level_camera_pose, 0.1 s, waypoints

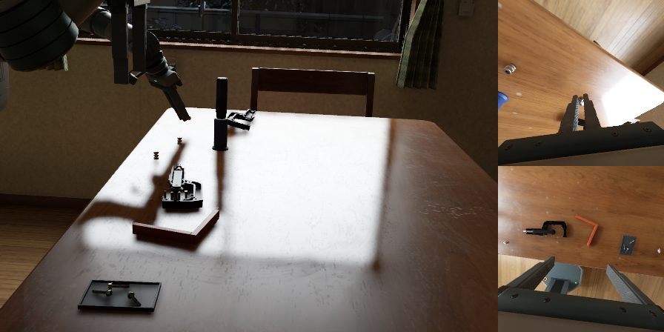R -210 181 1078, 0 100 0, -5 0 -100, 128. L -190 442 1816, 41 86 30, -59 0 81, 13. Base. Camera 490, 1 31 95, 100 -4 0
R448545520500600500495500400128 L452611704541586530441500581013 B500500500

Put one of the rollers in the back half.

R448546519 L453609704541586529442500582000 B500499501
